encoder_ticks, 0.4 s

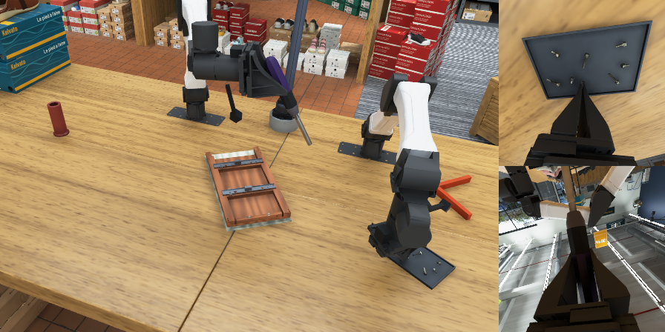R joints 31 15 93 -27 22 9, 385 83 319, -16 99 6, -99 -16 1, 27. L joints -11 46 65 70 90 -61, 480 421 18, -1 0 -100, 76 65 -1, 1. Camera 1211 289 725, -77 -26 -59, -34 94 3
2402,2214,3110,1746,2302,2146,27,1924,2567,2783,2848,3075,1358,1

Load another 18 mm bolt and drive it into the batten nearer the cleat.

2402,2214,3110,1746,2302,2146,17,1922,2505,2807,2878,2977,1570,0
